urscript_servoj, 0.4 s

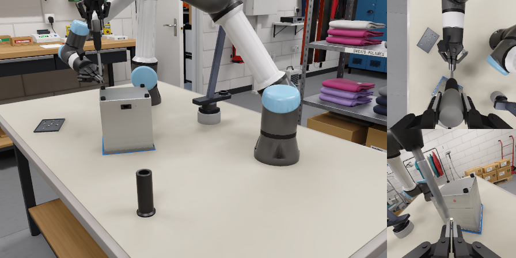R joints -32 -5 132 61 40 39, 378 -246 957, -9 96 -26, 94 -1 -33, 2. L joints 53 34 35 69 90 149, 379 -223 1173, 0 1 -100, -99 -10 0, 34. Camera 964 1124 1275, -58 -74 -35, -79 62 0
servoj([-0.5626, -0.0903, 2.3026, 1.0573, 0.7006, 0.6827]) # right
rq_move(249) # right
servoj([0.9235, 0.6007, 0.6038, 1.1993, 1.5746, 2.5950]) # left
rq_move(154) # left

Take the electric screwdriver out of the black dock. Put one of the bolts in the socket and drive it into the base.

rq_move(255) # right
servoj([0.9250, 0.5932, 0.6326, 1.2224, 1.5734, 2.5968]) # left
rq_move(183) # left
